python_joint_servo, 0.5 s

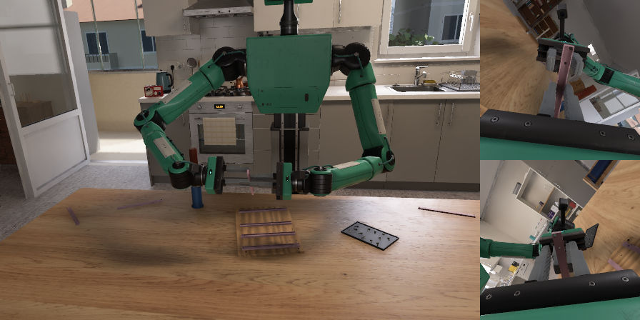R joints 41 48 -66 90 -21 54 -62, 545 -114 213, -4 100 0, 71 3 -71, 30. L joints 20 15 -41 91 -71 49 -37, 518 -95 186, 3 -100 1, -71 -2 71, 13. Torso joints 722. Base. Camera 1550 51 606, -93 -17 -32, -17 99 -4
right.servo_j([0.719, 0.834, -1.151, 1.571, -0.370, 0.945, -1.086])
right.gripper.move(0.030)
left.servo_j([0.349, 0.265, -0.709, 1.591, -1.240, 0.851, -0.640])
left.gripper.move(0.013)
torso.move(0.722)
base.move(0.000, 0.000, 0.000)

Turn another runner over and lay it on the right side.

right.servo_j([0.736, 0.913, -1.180, 1.583, -0.367, 0.977, -1.057])
left.servo_j([0.380, 0.334, -0.739, 1.638, -1.317, 0.840, -0.559])
left.gripper.move(0.012)
